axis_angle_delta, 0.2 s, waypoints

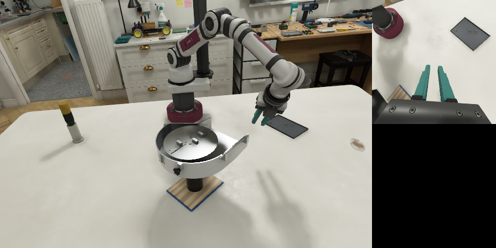R 310 262 144, -49 -11 -87, 20 95 -23, 20. Camera 993 50 613, -83 -4 -56, 1 100 -9

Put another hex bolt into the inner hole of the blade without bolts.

position: -3.6 3.2 -2.2; rotation: 0.29 0.87 0.40 11.1
